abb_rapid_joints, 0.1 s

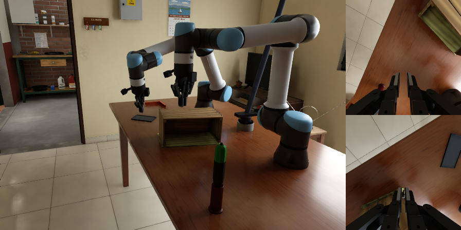R joints 21 33 71 91 99 -128, 635 -96 168, -16 -23 -96, -48 -83 28, 6. L joints 1 2 95 97 90 -60, 558 279 301, -1 0 -100, -87 -49 1, 14. Camera 963 1176 561, -36 -88 -31, -93 37 2
T_ROB_R: MoveAbsJ [21.1,33.1,71.2,90.7,99.2,-127.8], vmax, fine, tool0;
T_ROB_R: g_MoveTo 5.9;
T_ROB_L: MoveAbsJ [0.8,1.6,95.2,96.7,90.0,-60.0], vmax, fine, tool0;
T_ROB_L: g_MoveTo 14.2;

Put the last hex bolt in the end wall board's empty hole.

T_ROB_R: MoveAbsJ [22.3,36.8,62.5,83.0,91.9,-132.1], vmax, fine, tool0;
T_ROB_R: g_MoveTo 0.0;
T_ROB_L: MoveAbsJ [0.7,1.6,95.3,96.7,89.9,-60.0], vmax, fine, tool0;
